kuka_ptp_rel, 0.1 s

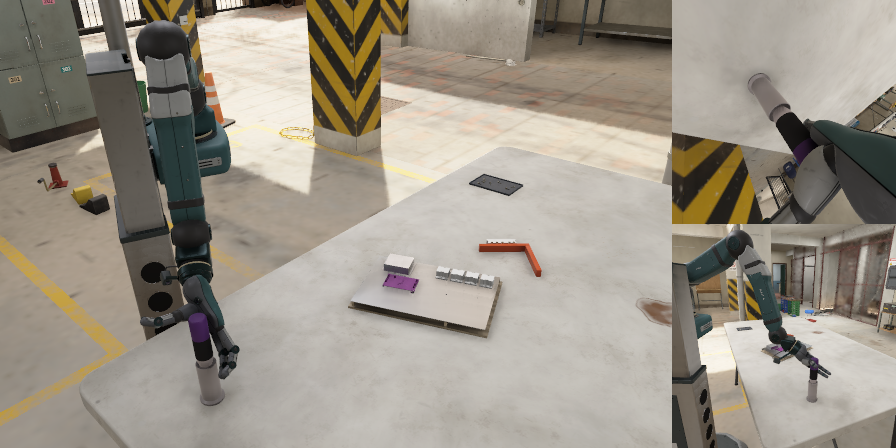R joints 100 54 109 -40 -114, -84 -615 152, -68 -70 -23, 66 -44 -61, 96, tips 15 -36 106, 21 130 107, 4 130 108. Torso joints 716. Base. Camera -92 -1436 815, 31 82 -48, 93 -37 -4

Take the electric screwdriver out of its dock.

PTP_REL {A1 0.03, A2 0.06, A3 -0.07, A4 0.02, A5 -0.02}
